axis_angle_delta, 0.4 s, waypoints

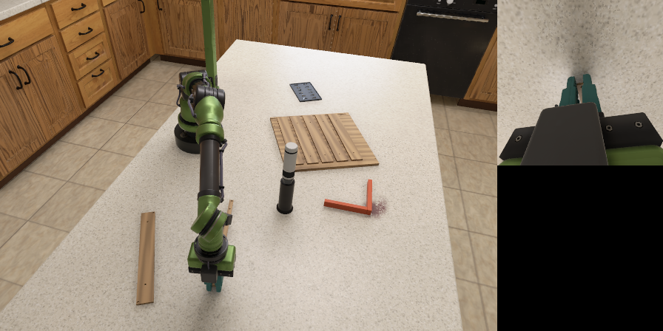R 264 -528 23, 0 -1 -100, -98 -20 1, 11. Camera 465 -931 772, -22 72 -66, 95 30 1

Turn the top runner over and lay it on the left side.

position: -0.1 3.7 13.7; rotation: -0.98 -0.15 -0.13 23.1; gripper: 0.0
